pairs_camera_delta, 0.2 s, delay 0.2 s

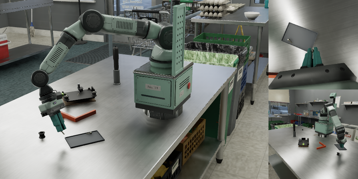R -308 162 1451, 38 92 9, -54 30 -79, 8. Camera 713, -2 -94 -35

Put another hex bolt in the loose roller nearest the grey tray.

position x=-28 y=-9 z=+6 rotation rx=+8.5 ry=-9.9 rz=+12.3 grip=-1
